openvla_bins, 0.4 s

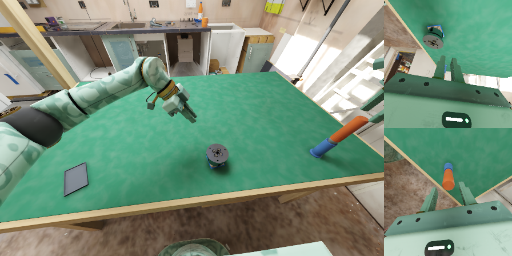R 572 -48 408, -1 67 74, 39 -68 62, 52. L 3 -39 484, 61 60 52, 15 -73 66, 15. Base. Camera 520, 0 -67 -74

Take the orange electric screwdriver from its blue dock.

129 149 151 128 128 128 120 128 128 128 128 128 128 34 128 128 128
